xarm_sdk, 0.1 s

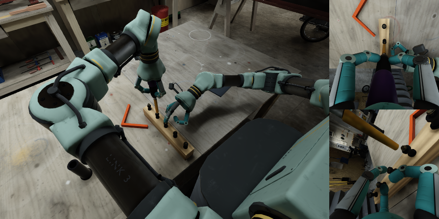R 465 23 102, -1 93 -37, 0 -37 -93, 10, tips 0 0 147, 17 10 109, -16 10 108. L 527 31 225, -1 0 -100, 50 -87 -1, 24, tips 0 19 132, 20 -6 133, -16 -11 133. Base. Camera 151 245 661, 51 -35 -78, -61 -79 -5
right.set_servo_cartesian([465.5, 23.4, 102.0, -112.0, 0.1, 0.6])
right.set_gripper_position(57)
right.move_thumb(0.0, -0.2, 146.9)
right.move_index(16.7, 9.7, 108.6)
right.move_middle(-16.2, 9.7, 108.0)
left.set_servo_cartesian([527.2, 31.1, 224.6, -179.7, 0.2, 29.9])
left.set_gripper_position(143)
left.move_thumb(0.0, 19.4, 131.9)
left.move_index(20.1, -6.2, 133.3)
left.move_middle(-16.1, -10.7, 132.9)
base.move(0.0, 0.0, 0.0)

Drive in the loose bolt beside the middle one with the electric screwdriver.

right.set_servo_cartesian([465.4, 23.2, 102.0, -112.0, 0.1, 0.6])
right.set_gripper_position(58)
right.move_thumb(0.0, -0.8, 146.8)
right.move_index(16.6, 9.4, 108.5)
right.move_middle(-16.1, 9.3, 108.3)
left.set_servo_cartesian([527.2, 30.6, 224.4, -179.8, -0.1, 29.9])
left.set_gripper_position(55)
left.move_thumb(0.0, 9.4, 124.8)
left.move_index(7.1, 1.7, 125.2)
left.move_middle(-6.2, -4.6, 126.9)
